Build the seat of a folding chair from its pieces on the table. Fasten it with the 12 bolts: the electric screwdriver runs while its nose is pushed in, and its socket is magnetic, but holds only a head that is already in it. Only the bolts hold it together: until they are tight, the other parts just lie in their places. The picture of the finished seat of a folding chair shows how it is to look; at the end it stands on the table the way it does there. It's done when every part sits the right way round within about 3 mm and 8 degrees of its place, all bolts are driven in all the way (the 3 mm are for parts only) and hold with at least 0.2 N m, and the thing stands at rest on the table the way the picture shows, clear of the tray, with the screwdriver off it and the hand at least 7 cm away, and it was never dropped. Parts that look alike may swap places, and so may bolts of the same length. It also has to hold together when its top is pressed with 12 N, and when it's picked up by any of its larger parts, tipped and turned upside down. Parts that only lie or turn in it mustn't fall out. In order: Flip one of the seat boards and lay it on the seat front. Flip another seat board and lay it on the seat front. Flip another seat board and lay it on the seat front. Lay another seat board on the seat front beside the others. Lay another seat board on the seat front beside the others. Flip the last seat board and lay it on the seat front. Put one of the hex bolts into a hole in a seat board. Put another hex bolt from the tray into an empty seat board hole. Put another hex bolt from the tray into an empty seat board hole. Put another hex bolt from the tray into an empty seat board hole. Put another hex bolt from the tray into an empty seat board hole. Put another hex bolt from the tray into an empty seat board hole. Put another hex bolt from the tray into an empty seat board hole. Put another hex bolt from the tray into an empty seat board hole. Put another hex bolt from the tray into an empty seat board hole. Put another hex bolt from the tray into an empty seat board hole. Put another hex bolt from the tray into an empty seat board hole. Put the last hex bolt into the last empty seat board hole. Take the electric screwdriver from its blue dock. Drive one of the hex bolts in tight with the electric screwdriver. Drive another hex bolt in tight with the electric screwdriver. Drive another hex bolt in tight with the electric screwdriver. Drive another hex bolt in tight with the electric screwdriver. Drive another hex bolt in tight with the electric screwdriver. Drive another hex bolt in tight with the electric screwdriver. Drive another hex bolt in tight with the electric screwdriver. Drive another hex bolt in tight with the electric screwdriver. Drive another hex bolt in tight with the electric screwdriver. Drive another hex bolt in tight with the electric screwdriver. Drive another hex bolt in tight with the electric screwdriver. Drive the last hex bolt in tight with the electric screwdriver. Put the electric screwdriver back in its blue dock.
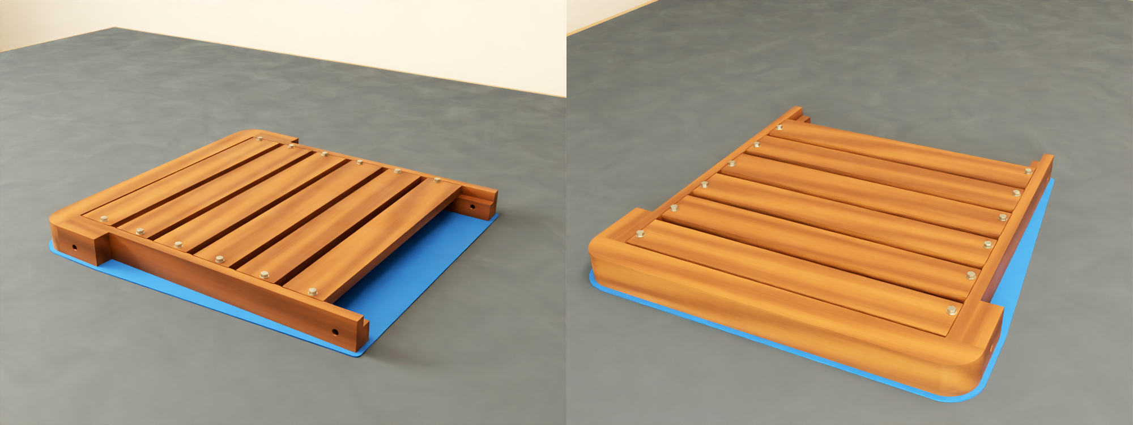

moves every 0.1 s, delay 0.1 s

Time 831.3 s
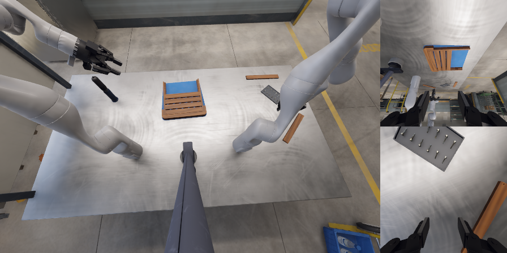C568 R652682349500600498594500465052e599541350 L415619374571570505494500600053e392530308

R548508478501517500500
R547507478501517499500
R544506479501516499500e536518503
R535504484501512500500
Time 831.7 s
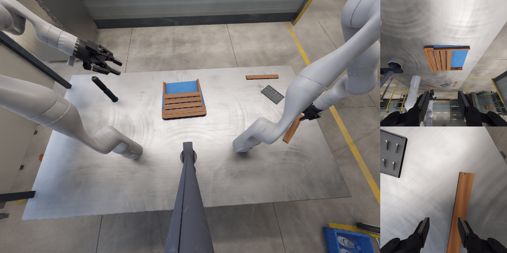C568 R674685339499600499580500441052e621550352 L415619374571570505494500600053e392530308

R523502489501508500500
R512501495500504499500
hold
hold
